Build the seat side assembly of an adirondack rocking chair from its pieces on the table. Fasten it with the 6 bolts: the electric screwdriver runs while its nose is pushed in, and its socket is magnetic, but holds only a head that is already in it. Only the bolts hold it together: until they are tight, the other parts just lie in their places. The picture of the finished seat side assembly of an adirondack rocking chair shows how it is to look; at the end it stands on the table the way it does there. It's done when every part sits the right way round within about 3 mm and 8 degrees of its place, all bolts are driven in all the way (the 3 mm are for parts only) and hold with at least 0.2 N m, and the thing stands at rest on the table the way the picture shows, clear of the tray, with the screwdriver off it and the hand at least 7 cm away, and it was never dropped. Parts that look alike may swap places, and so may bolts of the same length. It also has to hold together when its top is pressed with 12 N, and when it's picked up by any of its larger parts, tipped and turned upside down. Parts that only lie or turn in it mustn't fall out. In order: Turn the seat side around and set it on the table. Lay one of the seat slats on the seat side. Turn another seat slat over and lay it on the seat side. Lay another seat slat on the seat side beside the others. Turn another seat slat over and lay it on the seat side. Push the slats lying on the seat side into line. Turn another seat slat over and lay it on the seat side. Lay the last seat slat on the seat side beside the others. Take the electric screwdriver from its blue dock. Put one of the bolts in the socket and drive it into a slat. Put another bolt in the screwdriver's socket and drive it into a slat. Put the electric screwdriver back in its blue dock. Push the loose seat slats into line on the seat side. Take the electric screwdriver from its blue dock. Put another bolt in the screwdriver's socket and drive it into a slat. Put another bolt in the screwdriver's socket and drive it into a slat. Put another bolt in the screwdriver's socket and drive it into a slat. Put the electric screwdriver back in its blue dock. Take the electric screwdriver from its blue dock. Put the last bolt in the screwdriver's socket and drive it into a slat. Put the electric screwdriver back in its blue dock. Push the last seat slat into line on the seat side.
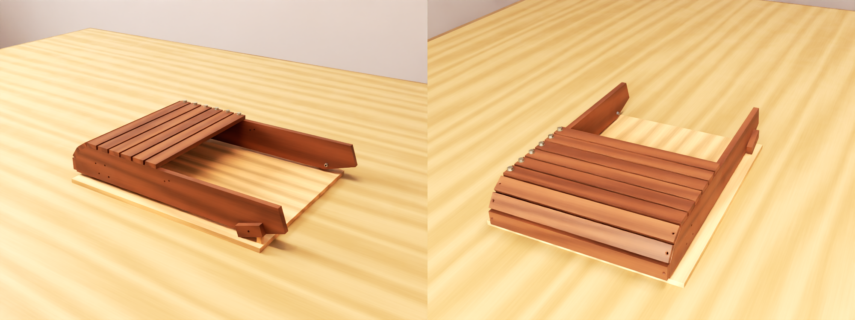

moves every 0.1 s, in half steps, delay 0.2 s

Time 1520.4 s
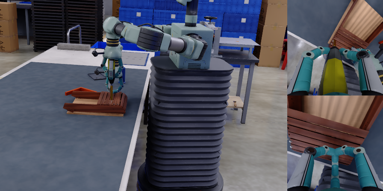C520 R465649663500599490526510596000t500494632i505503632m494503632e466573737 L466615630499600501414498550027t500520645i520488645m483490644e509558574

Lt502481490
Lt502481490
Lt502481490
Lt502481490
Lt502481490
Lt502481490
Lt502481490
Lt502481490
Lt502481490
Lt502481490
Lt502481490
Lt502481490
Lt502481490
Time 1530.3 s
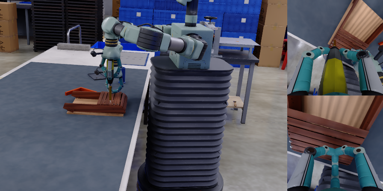C520 R465649663500599490526510596000t500494632i505503632m494503632e466573737 L464615629499600501414498550027t500520645i520488645m483490644e509558574

Lt502481490
Lt502481490
Lt502481490
Lt502481490
Lt502481490
Lt502481490
Lt502481490
Lt502481490
Lt502481490
Lt502481490
Lt502481490
Lt502481490
Lt502481490
Lt502481490
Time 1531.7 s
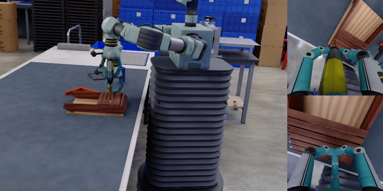C520 R465649663500599490526510596000t500494632i505503632m494503632e466573737 L464615629499600501414498550027t500520645i520488645m483490644e509558574

Lt502481490
Lt502481490
Lt502481490
Lt502481490
Lt502481490
Lt502481490
Lt502481490
Lt502481490
Lt502481490
Lt502481490
Lt502481490
Lt502481490
Lt502481490
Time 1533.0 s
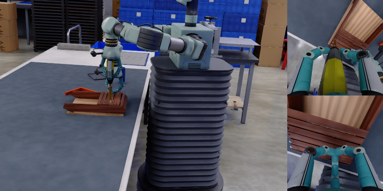C520 R465649663500599490526510596000t500494632i505503632m494503632e466573737 L464615629499600501414498550027t500520645i520488645m483490644e509558574

Lt502481490
Lt502481490
Lt502481490
Lt502481490
Lt502481490
Lt502481490
Lt502481490
Lt502481490
Lt502481490
Lt502481490
Lt502481490
Lt502481490
Lt502481490
Lt502481490
Lt502481490
Lt502481490
Lt502481490i468520477
L501496502t502481490
L500500500t502481490
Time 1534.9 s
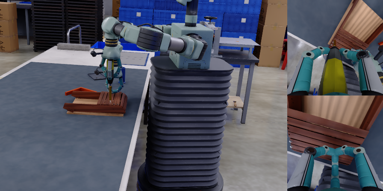C520 R465649663500599490526510596000t500494632i505503632m494503632e466573737 L464615629499600501414498550027t500520645i520488645m483490644e509558574

L499504498t502481490
L499506498t502481490
L499506498t502481490
L498504501t502481490
Lt502481490
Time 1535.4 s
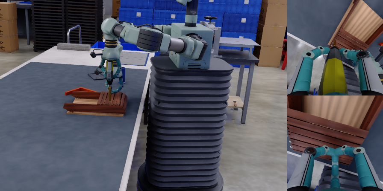C520 R465649663500599490526510596000t500494632i505503632m494503632e466573737 L464617629499600501414498550027t500520645i520489645m483490644e509559574

L503498503t502481490
Lt502481490
Lt502481490i467519477
Lt502481490
L503498503t502481490
L503500503t502481490
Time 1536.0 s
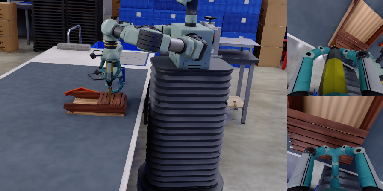C520 R465649663500599490526510596000t500494632i505503632m494503632e466573737 L463617629499600501414498550027t500520645i520488645m483490644e509559574

L503502503t502481490i468519477
L501494502t502481490
L503494500t502481490i468519478
Lt502481490
Lt502481490i467519476
Lt502481490
Lt502481490
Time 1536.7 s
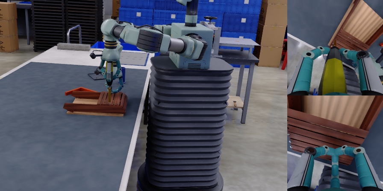C520 R465649663500599490526510596000t500494632i505503632m494503632e466573737 L463617628499600501414498550027t500520645i520488646m483490644e509559574

L503496503t502481490
L501498502t502481490
Lt502481490
Lt502481490
Lt502481490
Lt502481490
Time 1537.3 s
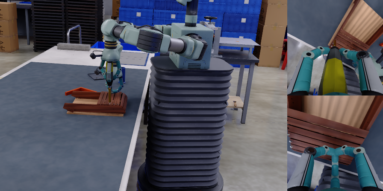C520 R465649663500599490526510596000t500494632i505503632m494503632e466573737 L463618628499600501414498550027t500520645i520488645m483490644e509560574

Lt502481490
Lt502481490
Lt502481490
Lt502481490
Lt502481490
Lt502481490
Lt502481490
Lt502481490
L501496502t502481490
L501498502t502481490
L501500502t502481490
L503500503t502481490
L504500502t502481490
Lt502481490
L504498502t502481490
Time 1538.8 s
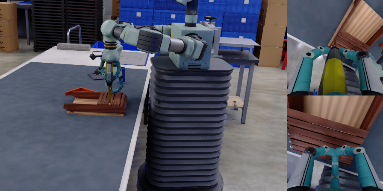C520 R465649663500599490526510596000t500494632i505503632m494503632e466573737 L463618628499600501414498550027t500520645i520488645m483490644e509560574

L501498502t502481490
Lt502481490
L501498502t502481490
Lt502481490
L503496503t502481490
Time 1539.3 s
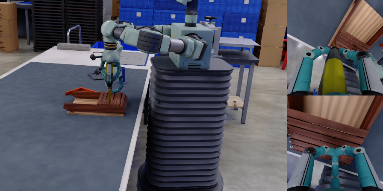C520 R465649663500599490526510596000t500494632i505503632m494503632e466573737 L463619628499600501413498550027t500520645i520488645m483490644e509560574

Lt502481490i468519477
Lt502481490
Lt502481490
Lt502481490i467519476
Lt502481490
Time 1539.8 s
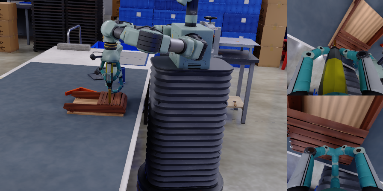C520 R465649663500599490526510596000t500494632i505503632m494503632e466573737 L463619628499600501414498550027t500520645i520488645m483490644e509560574

Lt502481490
L503498503t502481490
Lt502481490
Lt502481490i468519477
Lt502481490
Lt502481490
L501498502t502481490
Lt502481490
Lt502481490
Lt502481490
Lt502481490
Lt502481490
Lt502481490
L503500503t502481490
Lt502481490
L503502503t502481490
Lt502481490
Lt502481490
